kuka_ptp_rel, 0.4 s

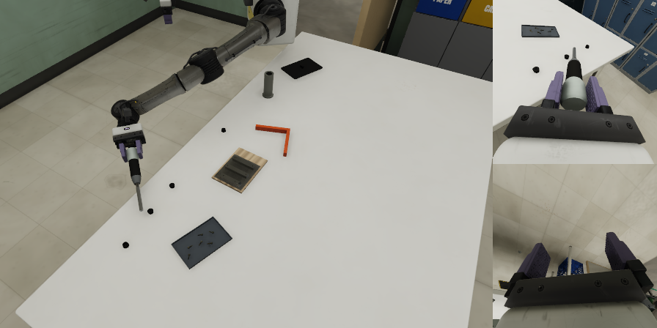R joints 61 44 -49 111 76 -115 57, 490 -245 87, 0 0 -100, 0 -100 0, 94. L joints 86 44 -119 33 36 -80 -73, 597 746 87, -15 96 -22, 99 15 0, 38. Torso joints 154. Base. Camera 340 1532 865, -10 -66 -74, -99 15 0

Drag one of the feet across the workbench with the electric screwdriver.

R: PTP_REL {A1 -0.03, A2 -0.14, A3 -0.04, A4 0.05, A5 -0.01, A6 0.02, A7 0.17}
L: PTP_REL {A1 -4.50, A2 -2.81, A3 1.04, A4 -6.57, A5 0.40, A6 2.80, A7 0.87}
L: GRIP(1.0)
